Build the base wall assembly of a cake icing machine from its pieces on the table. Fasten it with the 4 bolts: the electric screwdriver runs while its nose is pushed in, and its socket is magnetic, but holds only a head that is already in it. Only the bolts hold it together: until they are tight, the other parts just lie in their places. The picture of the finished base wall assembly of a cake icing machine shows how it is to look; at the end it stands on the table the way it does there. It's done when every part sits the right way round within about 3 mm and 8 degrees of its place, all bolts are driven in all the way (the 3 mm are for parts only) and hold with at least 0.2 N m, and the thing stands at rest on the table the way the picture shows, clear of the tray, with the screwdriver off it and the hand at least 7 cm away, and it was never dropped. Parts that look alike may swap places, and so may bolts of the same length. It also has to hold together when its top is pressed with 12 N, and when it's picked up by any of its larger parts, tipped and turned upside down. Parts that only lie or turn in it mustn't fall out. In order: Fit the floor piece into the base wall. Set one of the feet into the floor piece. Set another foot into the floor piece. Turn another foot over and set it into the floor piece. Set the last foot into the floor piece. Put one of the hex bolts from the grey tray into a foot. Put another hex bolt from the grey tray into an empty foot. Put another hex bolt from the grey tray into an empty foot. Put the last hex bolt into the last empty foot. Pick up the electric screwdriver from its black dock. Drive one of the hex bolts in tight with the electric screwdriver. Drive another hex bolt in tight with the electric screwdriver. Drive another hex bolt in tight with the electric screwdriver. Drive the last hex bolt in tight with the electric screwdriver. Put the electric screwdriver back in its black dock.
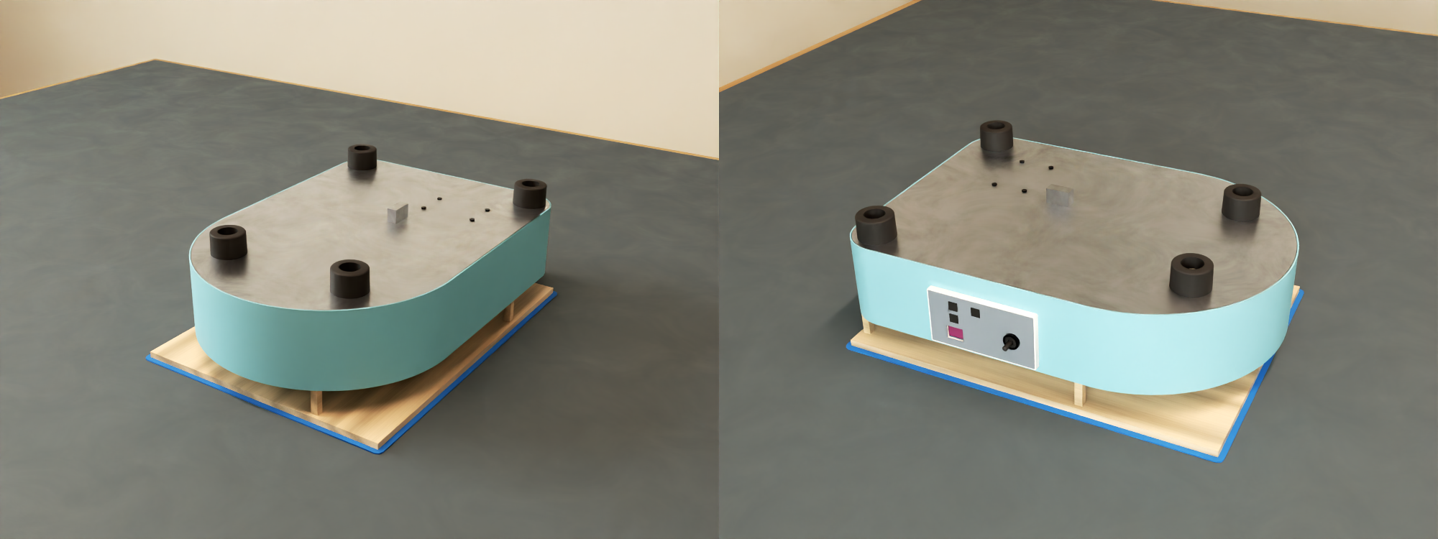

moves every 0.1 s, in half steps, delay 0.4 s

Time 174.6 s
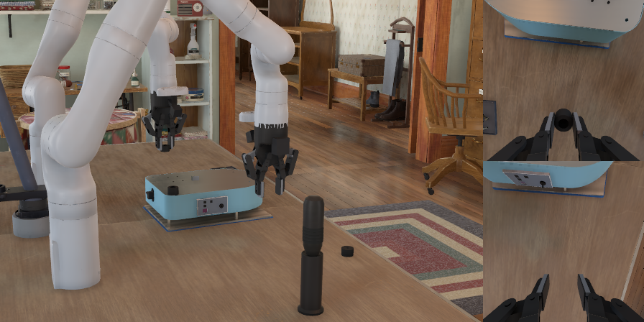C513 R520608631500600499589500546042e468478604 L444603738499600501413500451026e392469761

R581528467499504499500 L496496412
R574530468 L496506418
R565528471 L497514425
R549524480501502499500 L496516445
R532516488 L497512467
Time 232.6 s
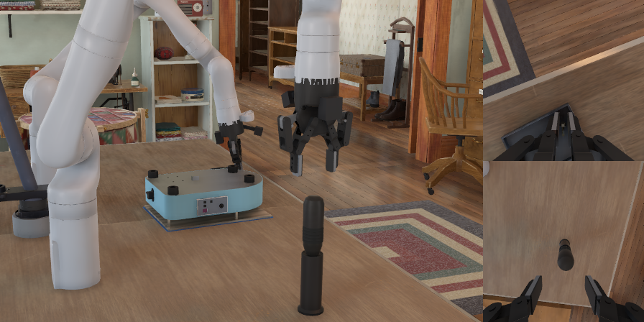C513 R530571545500600499589500546062e456470564 L498632785518598499495500400012e428498781

L500504500500500500494
hold
hold
hold
hold
L499504501500500500497
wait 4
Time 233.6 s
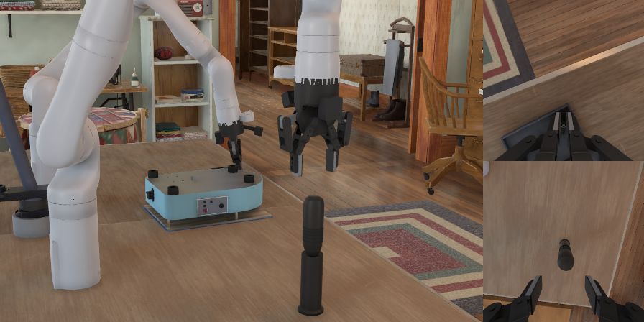C513 R530571545500600499589500546062e456470564 L498632785518598499495499400009e428498781

hold
L499500501
L497490500
L499476499499502499500
L499466490492510497500
L494470478483520496500
L492474470476528495500
L492476464472532490500
L491476463470536487500
L489474458467538484500
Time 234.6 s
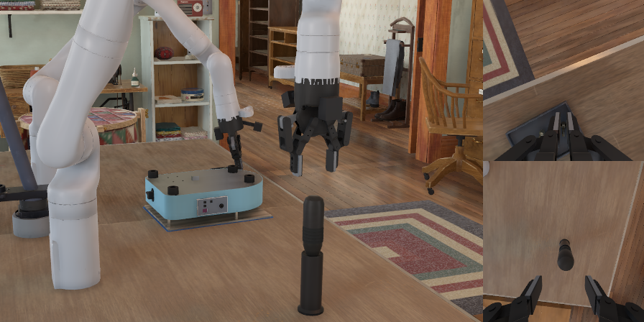C513 R530571545500600499589500546062e456470564 L497628783519598494490496401009e422497786

L490472456466538483500
L490472456464538478500
L488470454463538474500
L487468453462536470500
L487466450461536465500
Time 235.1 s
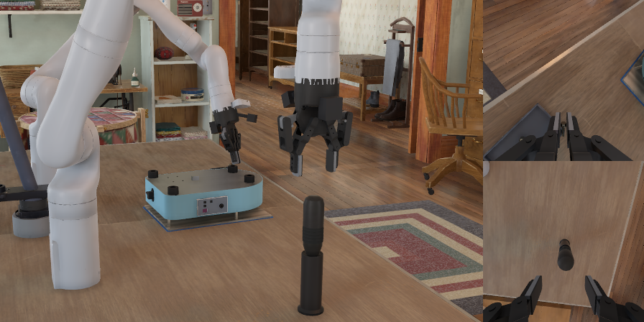C513 R530571545500600499589500546062e456470564 L494621773522590463458475413009e409507808

L487466450461534463500
L486466451461532460500
L487466450460528455500
L487466450460524455500
L487468453463520456500
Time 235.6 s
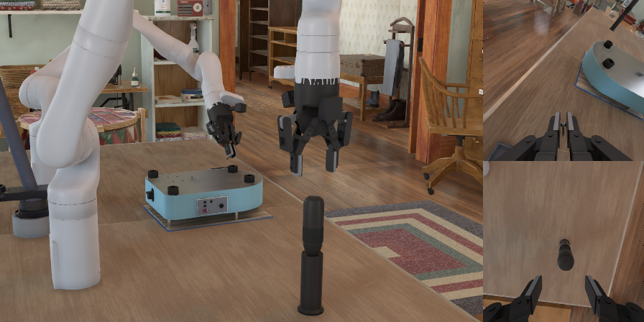C513 R530571545500600499589500546062e456470564 L491612760525566429425467443009e398531827

L488468457464516457500
L490476466471510464500
L493484474479506473500
L496490487488504487500
hold
